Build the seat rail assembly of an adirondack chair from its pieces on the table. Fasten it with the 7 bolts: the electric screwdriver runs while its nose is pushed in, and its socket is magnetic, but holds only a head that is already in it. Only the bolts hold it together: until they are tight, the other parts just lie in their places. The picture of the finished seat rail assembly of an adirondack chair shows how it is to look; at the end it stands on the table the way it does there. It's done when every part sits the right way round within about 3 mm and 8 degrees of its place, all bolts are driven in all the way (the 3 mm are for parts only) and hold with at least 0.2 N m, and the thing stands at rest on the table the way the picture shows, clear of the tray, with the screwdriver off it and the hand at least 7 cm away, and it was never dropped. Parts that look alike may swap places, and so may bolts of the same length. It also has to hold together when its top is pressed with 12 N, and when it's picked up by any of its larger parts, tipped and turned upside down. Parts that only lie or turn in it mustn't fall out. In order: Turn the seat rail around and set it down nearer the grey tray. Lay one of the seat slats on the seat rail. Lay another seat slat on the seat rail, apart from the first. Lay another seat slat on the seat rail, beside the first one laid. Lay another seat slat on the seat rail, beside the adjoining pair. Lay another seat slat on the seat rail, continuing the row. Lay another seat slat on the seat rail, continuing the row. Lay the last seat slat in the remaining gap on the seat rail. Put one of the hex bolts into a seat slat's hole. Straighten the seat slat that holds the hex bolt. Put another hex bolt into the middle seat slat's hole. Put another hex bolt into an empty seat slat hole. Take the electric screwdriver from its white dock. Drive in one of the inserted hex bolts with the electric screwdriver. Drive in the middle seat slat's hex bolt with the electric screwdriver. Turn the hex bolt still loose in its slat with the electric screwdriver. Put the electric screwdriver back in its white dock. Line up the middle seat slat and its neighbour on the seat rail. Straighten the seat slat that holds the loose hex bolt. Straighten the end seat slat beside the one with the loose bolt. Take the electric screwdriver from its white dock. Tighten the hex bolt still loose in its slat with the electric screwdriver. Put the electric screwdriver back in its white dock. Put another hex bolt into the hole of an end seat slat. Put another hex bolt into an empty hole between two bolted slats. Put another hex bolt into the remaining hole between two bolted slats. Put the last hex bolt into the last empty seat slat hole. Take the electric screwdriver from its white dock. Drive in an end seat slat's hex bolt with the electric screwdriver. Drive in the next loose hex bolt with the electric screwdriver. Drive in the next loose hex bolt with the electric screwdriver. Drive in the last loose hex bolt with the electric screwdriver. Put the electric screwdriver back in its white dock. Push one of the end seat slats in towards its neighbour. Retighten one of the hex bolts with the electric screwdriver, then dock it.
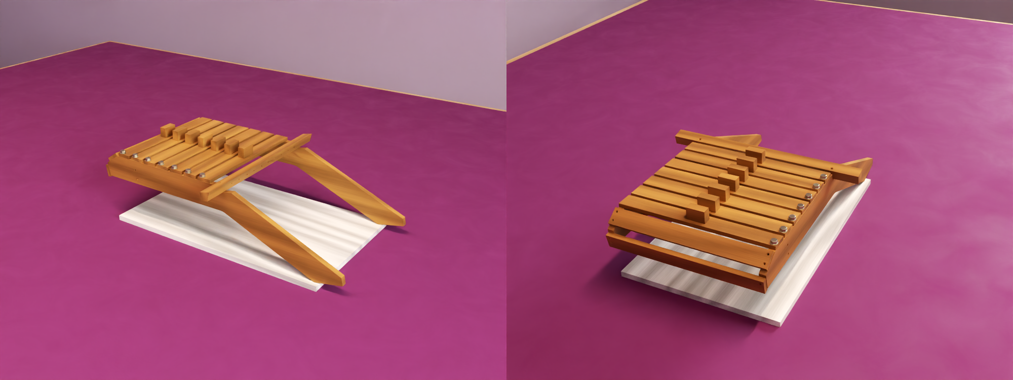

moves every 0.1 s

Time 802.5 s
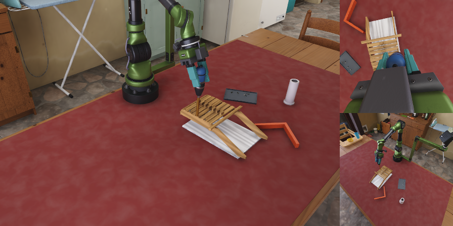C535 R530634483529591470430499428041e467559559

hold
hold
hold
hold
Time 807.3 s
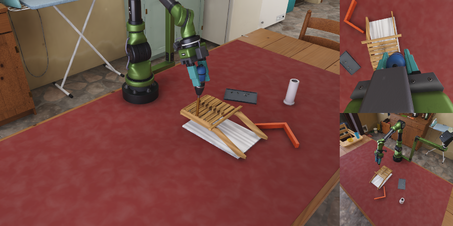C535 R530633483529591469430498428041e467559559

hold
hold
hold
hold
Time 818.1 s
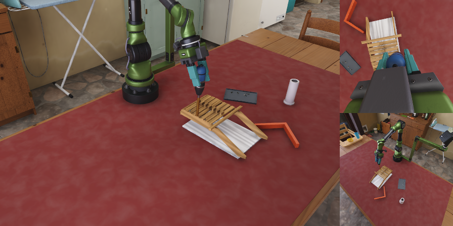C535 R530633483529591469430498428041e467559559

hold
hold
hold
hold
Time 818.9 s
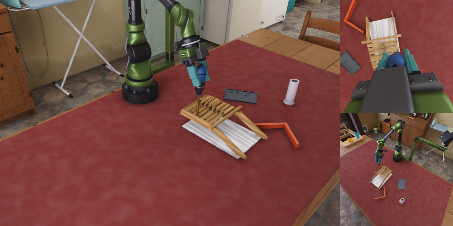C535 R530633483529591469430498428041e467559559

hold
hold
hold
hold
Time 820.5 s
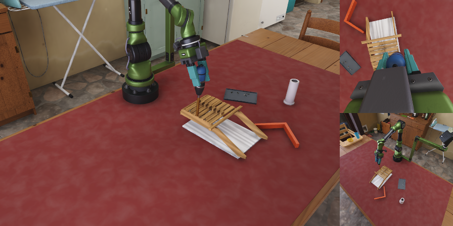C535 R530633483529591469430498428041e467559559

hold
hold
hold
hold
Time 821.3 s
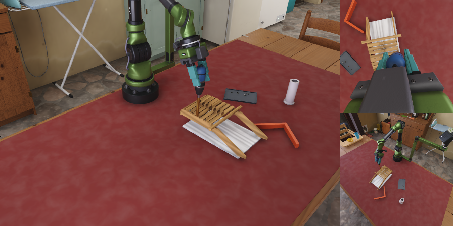C535 R530633483529591469430498428041e467559559

hold
hold
hold
hold
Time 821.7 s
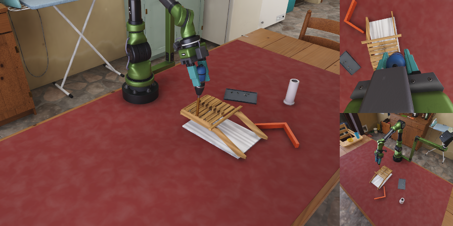C535 R530633483529591469430498428041e467559559

hold
hold
hold
R500500500500500500500
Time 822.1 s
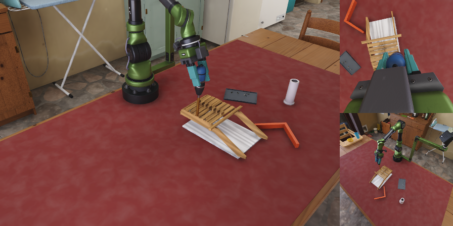C535 R530633483529591469430498428041e467559559

hold
hold
hold
hold
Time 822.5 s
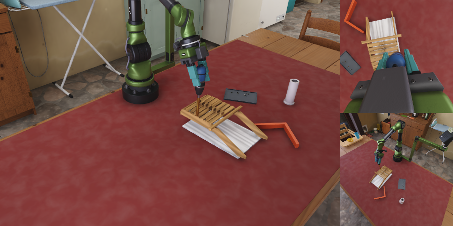C535 R530633483529591469430498428041e467559559

hold
hold
hold
hold
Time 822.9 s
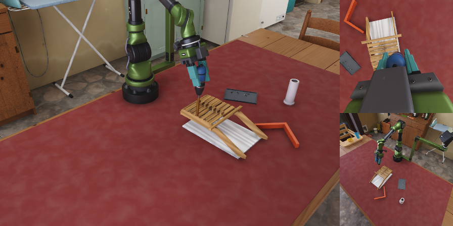C535 R530633483529591469430498428041e467559559

hold
hold
hold
hold
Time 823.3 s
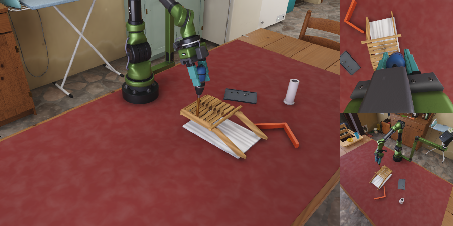C535 R530633483529591469430498428041e467559559

hold
hold
hold
hold
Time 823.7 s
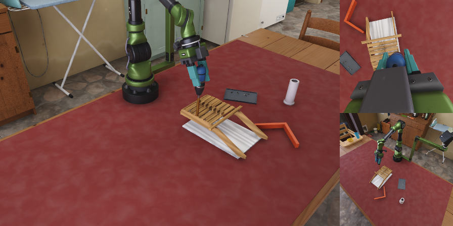C535 R530633483529591469430498428041e467559559

hold
hold
hold
hold
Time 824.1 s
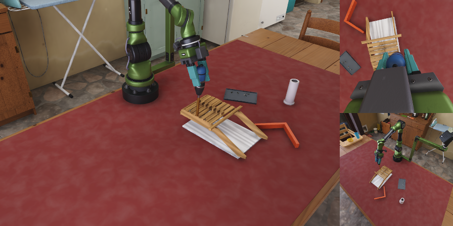C535 R530633483529591469430498428041e467559559

hold
hold
hold
hold
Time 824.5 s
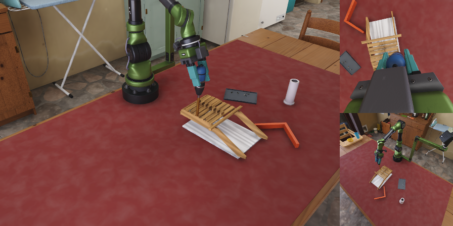C535 R530633483529591469430498428041e467559559

hold
hold
hold
hold
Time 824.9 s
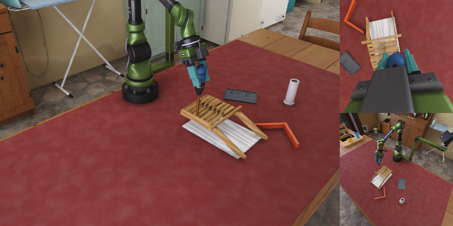C535 R530633483529591469430498428041e467559559

hold
hold
hold
hold
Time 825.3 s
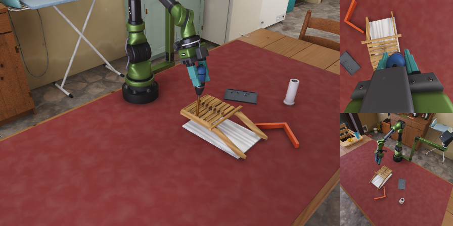C535 R530633483529591469430498428041e467559559

hold
hold
hold
hold
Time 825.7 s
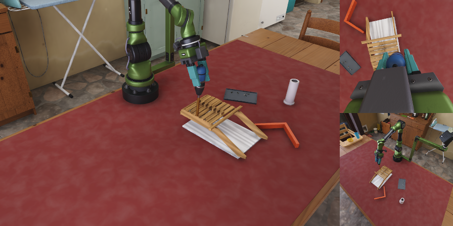C535 R530633483529591469430498428041e467559559

hold
hold
hold
hold
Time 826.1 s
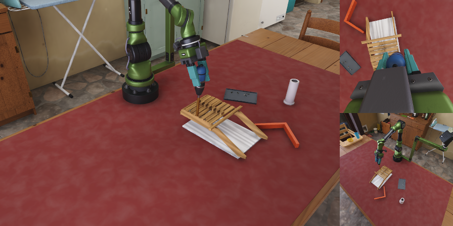C535 R530633483529591469430498428041e467559559

hold
hold
hold
hold
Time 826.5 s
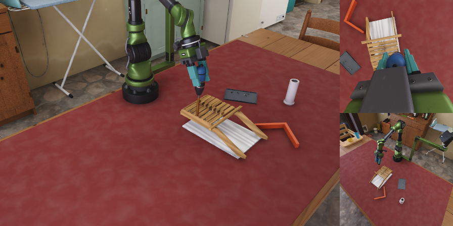C535 R530633483529591469430498428041e467559559

hold
hold
hold
hold
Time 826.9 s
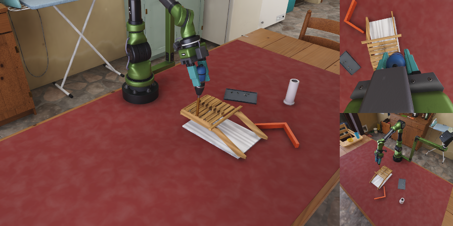C535 R530633483529591469430498428041e467559559

hold
hold
hold
hold
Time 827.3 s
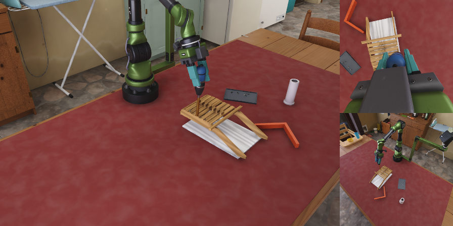C535 R530633483529591469430498428041e467559559

hold
hold
hold
hold
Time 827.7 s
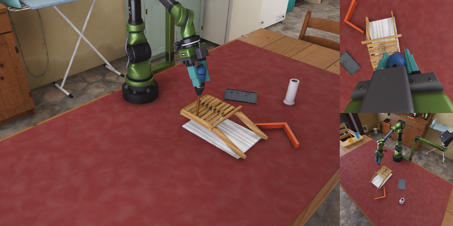C535 R530633483529591469430498428041e467559559

hold
hold
hold
hold
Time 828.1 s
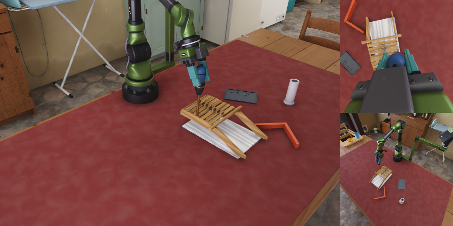C535 R530633483529591469430498428041e467559559

hold
hold
hold
hold
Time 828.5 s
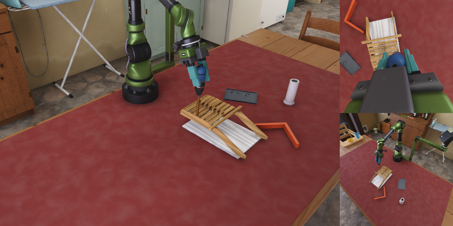C535 R530633483529591469430498428041e467559559

hold
hold
hold
hold
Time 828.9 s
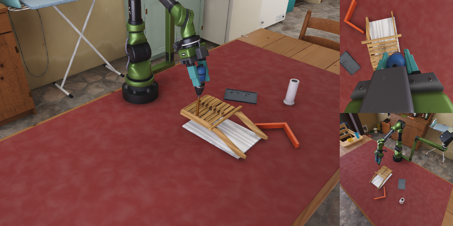C535 R530633483529591469430498428041e467559559

hold
hold
hold
hold
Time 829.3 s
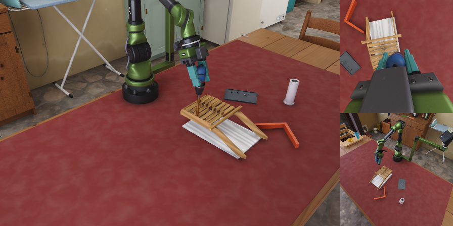C535 R530633483529591469430498428041e467559559

hold
hold
hold
hold
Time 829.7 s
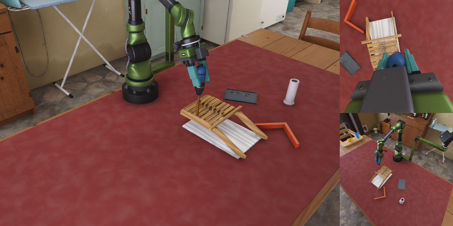C535 R530633483529591469430498428041e467559559

hold
hold
hold
hold
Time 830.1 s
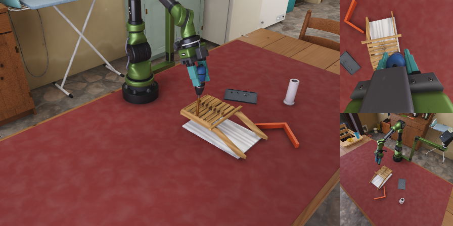C535 R530633483529591469430498428041e467559559

hold
hold
hold
hold
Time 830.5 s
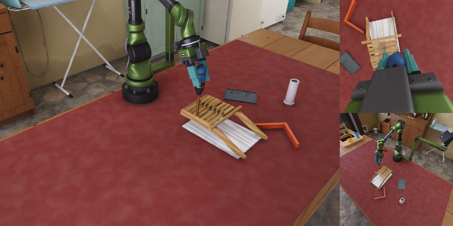C535 R530633483529591469430498428041e467559559

hold
hold
hold
hold
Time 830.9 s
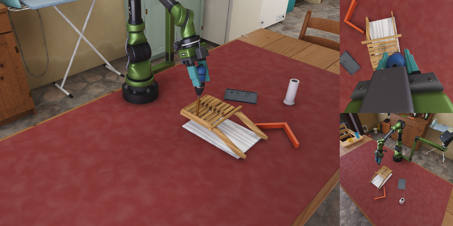C535 R530633483529591469430498428041e467559559

hold
hold
hold
hold
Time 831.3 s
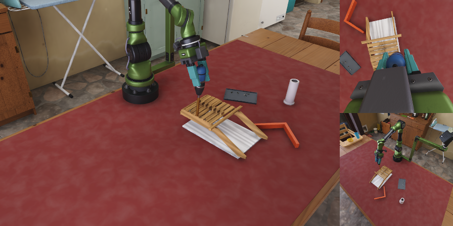C535 R530633483529591469430498428041e467559559

hold
hold
hold
hold
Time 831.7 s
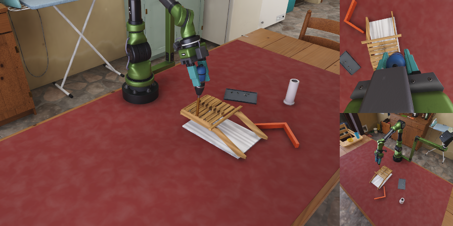C535 R530633483529591469430498428041e467559559

R501499499501500501500
R503499497502500502500
R505499494504500504500
R509500492506500506500
